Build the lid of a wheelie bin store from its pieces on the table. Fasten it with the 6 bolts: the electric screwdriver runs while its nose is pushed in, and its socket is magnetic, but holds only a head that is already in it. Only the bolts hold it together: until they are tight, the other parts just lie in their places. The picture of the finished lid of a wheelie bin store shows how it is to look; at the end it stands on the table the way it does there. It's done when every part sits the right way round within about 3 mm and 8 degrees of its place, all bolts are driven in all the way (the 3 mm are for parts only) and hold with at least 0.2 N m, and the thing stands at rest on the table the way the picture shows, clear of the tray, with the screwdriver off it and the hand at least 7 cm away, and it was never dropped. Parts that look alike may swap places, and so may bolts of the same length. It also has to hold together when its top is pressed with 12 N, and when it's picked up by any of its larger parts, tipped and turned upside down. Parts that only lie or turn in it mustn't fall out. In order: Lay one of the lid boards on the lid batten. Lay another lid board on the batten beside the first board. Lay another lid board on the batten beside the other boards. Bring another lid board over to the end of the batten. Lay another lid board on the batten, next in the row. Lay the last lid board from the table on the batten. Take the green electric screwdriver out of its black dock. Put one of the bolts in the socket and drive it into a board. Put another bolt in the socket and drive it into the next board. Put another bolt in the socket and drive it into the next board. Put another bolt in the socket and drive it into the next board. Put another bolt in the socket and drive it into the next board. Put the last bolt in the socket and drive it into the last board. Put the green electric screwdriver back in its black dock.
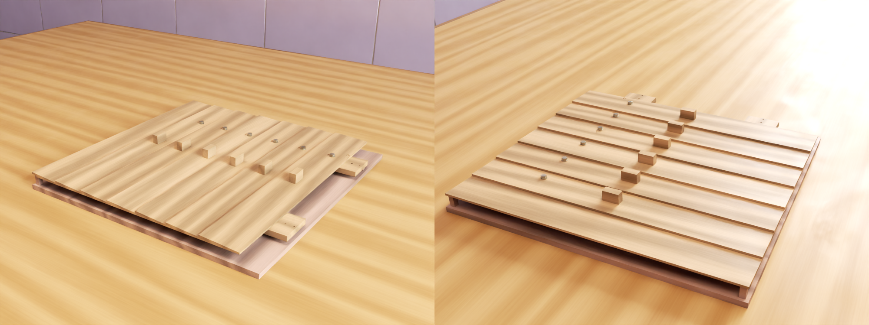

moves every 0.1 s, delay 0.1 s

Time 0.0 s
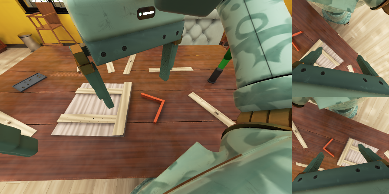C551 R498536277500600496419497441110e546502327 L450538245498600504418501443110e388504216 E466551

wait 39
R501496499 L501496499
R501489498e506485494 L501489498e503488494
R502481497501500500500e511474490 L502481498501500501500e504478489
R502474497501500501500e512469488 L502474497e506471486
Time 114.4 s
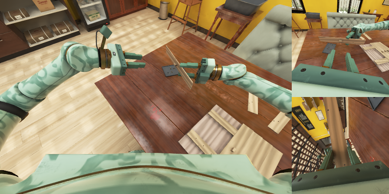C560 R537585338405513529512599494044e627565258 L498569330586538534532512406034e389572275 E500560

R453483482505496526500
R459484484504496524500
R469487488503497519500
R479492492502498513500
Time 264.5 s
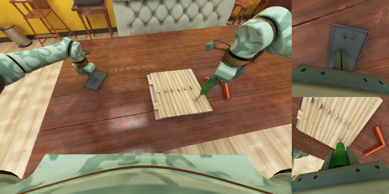C560 R565588314500600504558497582038e627537270 L414626352499600496595500470002e390549286 E500560

hold
R500502500
hold
R500503500
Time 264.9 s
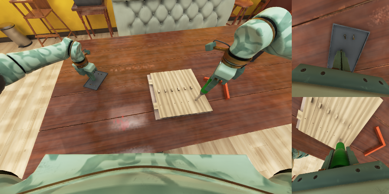C560 R565588314500600503558497582038e627537270 L414626352499600496595500470002e390549286 E500560

hold
R500502499
R500502499
R500503499
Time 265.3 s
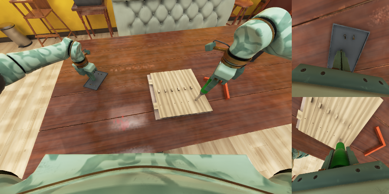C560 R565588314500600504558497582038e627537270 L414626352499600496595500470002e390549286 E500560

hold
hold
R501502499
R501503499
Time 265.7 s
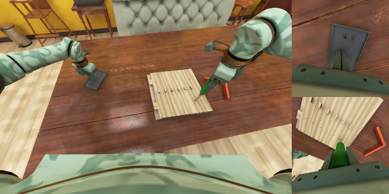C560 R565588314500600504558497582038e627537270 L414626352499600496595500470002e390549286 E500560

R501503500
hold
hold
R500503500
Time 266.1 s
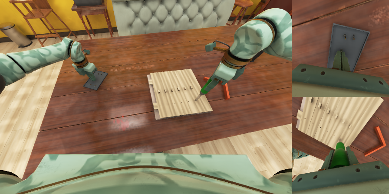C560 R566588314499600503558498582038e627537270 L414626352499600496595500470002e390549286 E500560

hold
hold
R500502499
hold
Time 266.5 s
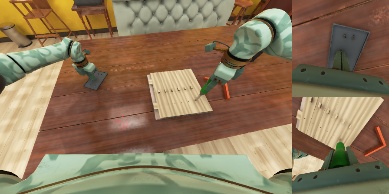C560 R565588314499600503558498582038e627537270 L414626352499600496595500470002e390549286 E500560

R500503499
hold
hold
hold
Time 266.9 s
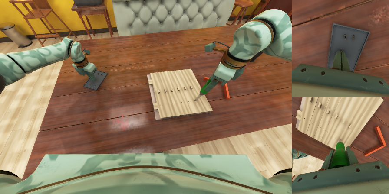C560 R565589314500600504558497582038e627537270 L414626352499600496595500470002e390549286 E500560

hold
hold
R501503500
hold
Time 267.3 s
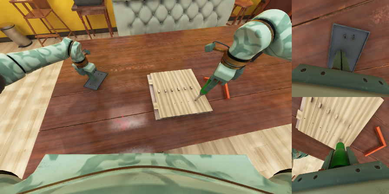C560 R565589314500600504558497582037e627537270 L414626352499600496595500470002e390549286 E500560

hold
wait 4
R500503499
hold
hold
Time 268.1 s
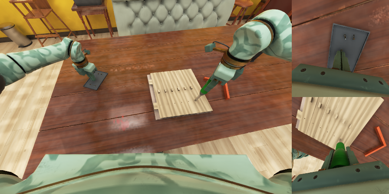C560 R565589314500600504558497582037e627537270 L414626352499600496595500470002e390549286 E500560

hold
hold
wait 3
Re499514500
hold
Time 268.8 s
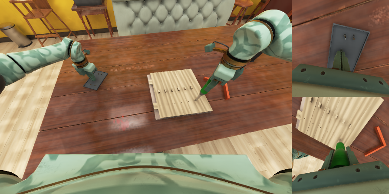C560 R565589314500600504558497582037e627537270 L414626352499600496595500470002e390549286 E500560

R501501500500498500500
R500497500499497500500
R500496500500498500500
R500496499500498500500
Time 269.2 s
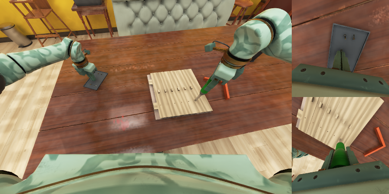C560 R565588314499600503556498583037e626540270 L414626352499600496595500470002e390549286 E500560

R500493499
R500491499
hold
hold
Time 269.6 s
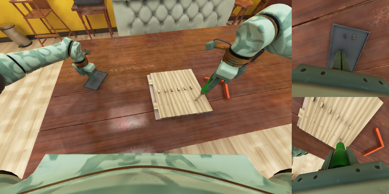C560 R565586314499600503554498584037e627539270 L414626352499600496595500470002e390549286 E500560

hold
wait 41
R500497500
R499494500500501500500 L500497499
R497490501500502500500 L501492499500501500500
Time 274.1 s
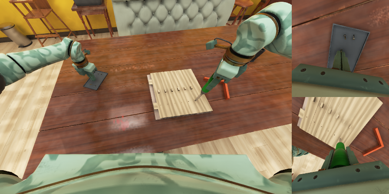C560 R565586314499600503555498584037e626539270 L414626352499600496595500470002e390549286 E500560

R491484502500505500500 L505483498501503497500
R484479504500508500500 L512477496501506493500
R475475507500513500500 L522474495501510489500
R468475510500517500500 L532475494502514485500
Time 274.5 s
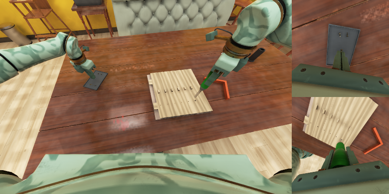C560 R561579316500600503562498578037e624537274 L418619351505600497593495464002e387547285 E500560

R462477512500519500500 L542480492503517481500
R457479514501519500500 L549485491504519478500
R455481514501520500500 L554490490506519477500
R456482513500520500500 L557493489509519477500
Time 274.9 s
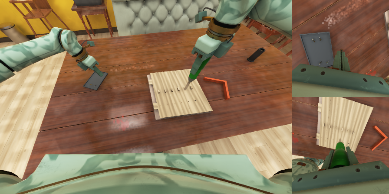C560 R544570322501600503582497558037e611533288 L437610348532595498576473441002e385547283 E500560

R457481513500520500500 L558493488511518476500
R458479514501520500500 L557493488511517476500
R457480514501520500500 L556493487513516476500
R457482513501519500500e458485515 L556492487515515477500
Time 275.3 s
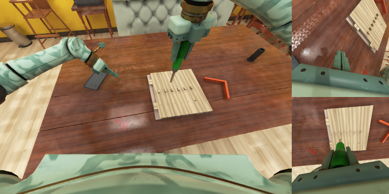C560 R527562329503600502595497530037e593529299 L462607343561579499546464419002e386555282 E500560

R460487513501517500500 L556491488516514477500
R465493512501514500500 L555491489517513476500
R474500510501509501500 L555492490518511476500
R481504507501505501500 L554492489518509477500
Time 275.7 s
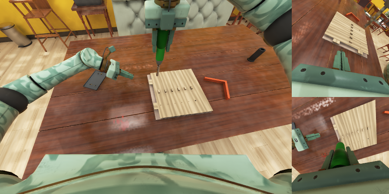C560 R511557334504600501600496507037e576524304 L486602338584555501517475405002e391567280 E500560

R490505504e491499501 L549492490517507479500
R495504501500501500500 L540493491515505482500
L528495493511503488500
L518497496507501492500
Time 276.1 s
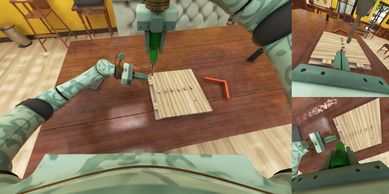C560 R507560336504600502600496503037e570524305 L504600334596530501503496400002e402581279 E500560

R500499500 L508498498
hold
hold
hold
hold
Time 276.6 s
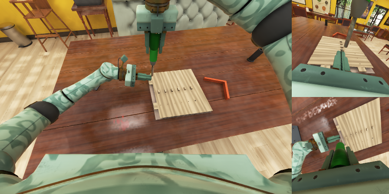C560 R507561336504600502600496503037e570525305 L507599334597525502502500400002e406585278 E500560

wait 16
R499500502
R498503505
R498504505
R498503503
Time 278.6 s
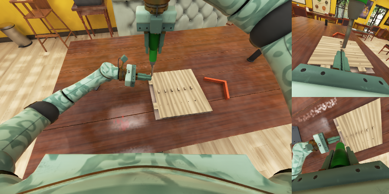C560 R506562337504600501600496503037e570525305 L507599334597525502502500400002e406584278 E500560

R499502500
R500502499500499500500
R500501499500488500500
R499500498500474500500
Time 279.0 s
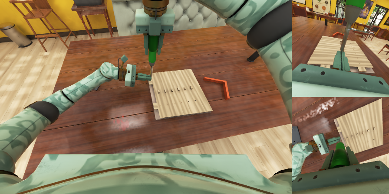C560 R506563338504600501600496506037e569526306 L507599334597525502502500400002e405584278 E500560

R500499498500467500500
R501499499500465501500
R501499500500465501500
R500500501500465500500
